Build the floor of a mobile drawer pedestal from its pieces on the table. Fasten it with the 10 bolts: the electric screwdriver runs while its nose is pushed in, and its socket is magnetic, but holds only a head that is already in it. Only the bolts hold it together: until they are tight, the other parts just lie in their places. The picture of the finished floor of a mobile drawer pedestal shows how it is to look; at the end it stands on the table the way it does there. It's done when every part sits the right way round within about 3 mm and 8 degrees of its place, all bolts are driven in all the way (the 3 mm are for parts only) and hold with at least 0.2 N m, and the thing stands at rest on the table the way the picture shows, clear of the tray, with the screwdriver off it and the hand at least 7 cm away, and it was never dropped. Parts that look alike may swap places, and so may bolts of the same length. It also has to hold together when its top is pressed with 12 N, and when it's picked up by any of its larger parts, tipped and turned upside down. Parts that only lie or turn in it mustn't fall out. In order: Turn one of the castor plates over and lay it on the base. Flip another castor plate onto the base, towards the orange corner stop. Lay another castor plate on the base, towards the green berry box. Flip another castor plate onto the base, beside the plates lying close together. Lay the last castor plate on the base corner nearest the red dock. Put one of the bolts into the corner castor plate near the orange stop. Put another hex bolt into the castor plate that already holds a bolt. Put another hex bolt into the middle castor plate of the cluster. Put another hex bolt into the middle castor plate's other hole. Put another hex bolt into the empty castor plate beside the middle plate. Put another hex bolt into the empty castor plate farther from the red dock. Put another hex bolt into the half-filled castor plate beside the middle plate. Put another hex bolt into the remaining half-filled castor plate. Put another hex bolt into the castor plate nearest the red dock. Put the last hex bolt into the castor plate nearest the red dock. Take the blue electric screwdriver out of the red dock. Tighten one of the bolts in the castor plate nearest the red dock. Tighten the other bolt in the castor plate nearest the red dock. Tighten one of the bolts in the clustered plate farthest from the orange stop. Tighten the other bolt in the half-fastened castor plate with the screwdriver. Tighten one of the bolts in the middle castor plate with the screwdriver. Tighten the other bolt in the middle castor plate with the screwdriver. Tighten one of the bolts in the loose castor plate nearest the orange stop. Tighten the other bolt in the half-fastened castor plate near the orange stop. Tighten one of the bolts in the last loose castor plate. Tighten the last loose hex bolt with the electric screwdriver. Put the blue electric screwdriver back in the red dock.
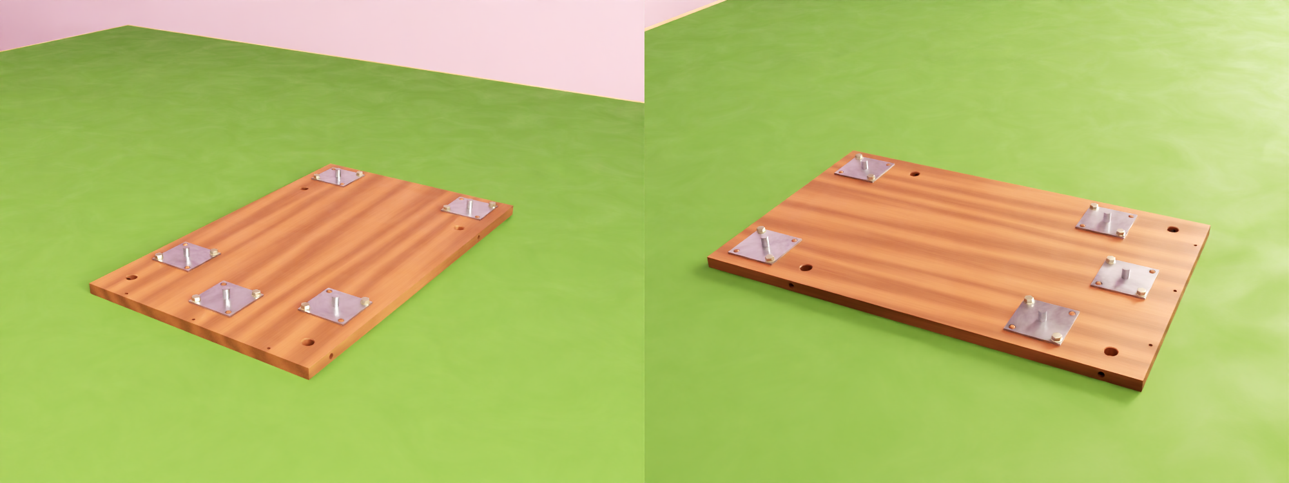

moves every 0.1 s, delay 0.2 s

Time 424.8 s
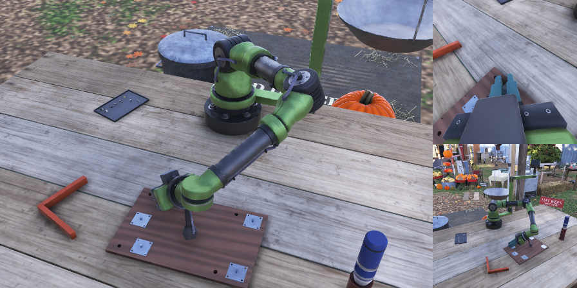C539 R465680427457563565583500555013e545618438

hold
hold
hold
hold
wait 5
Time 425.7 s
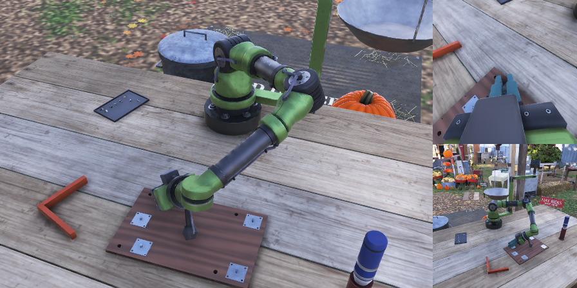C539 R465680427457563565583500555013e545618438

hold
hold
hold
hold
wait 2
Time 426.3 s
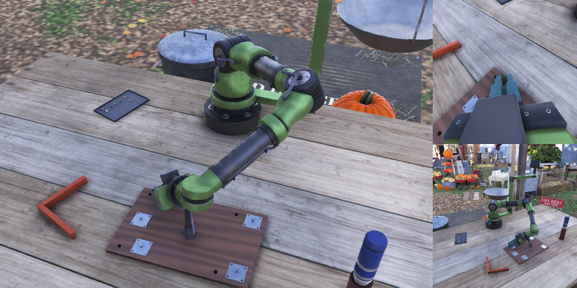C539 R465680427457563565583500555013e545618438

hold
hold
hold
hold
